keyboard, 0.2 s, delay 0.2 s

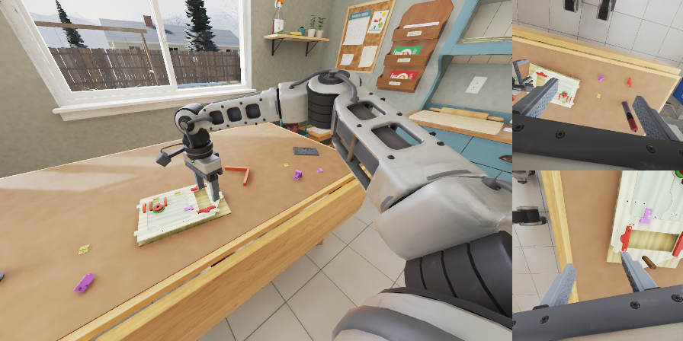R -141 321 387, 1 100 0, -73 0 69, 67. L -304 -5 115, 0 100 0, -82 0 -57, 110. Base. Head -35 33. Camera 485, 0 54 84, 100 0 0

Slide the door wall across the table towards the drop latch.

R> a11 f26 w16 e7 x8
